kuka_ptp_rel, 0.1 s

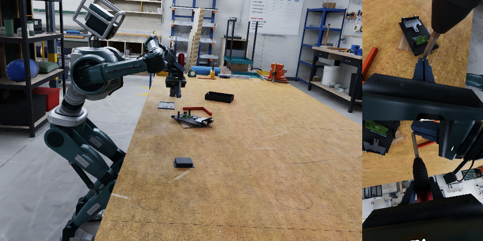R joints 105 15 -77 111 -123 96 -97, 475 33 255, 79 13 -61, -16 99 1, 34. L joints 84 50 -84 111 -77 45 -21, 467 46 105, 20 -75 -64, -97 -25 0, 2. Torso joints 224. Base. Camera 413 -1718 511, 4 95 -30, 100 -2 6

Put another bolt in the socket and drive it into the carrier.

R: GRIP(0.1)
L: GRIP(0.0)
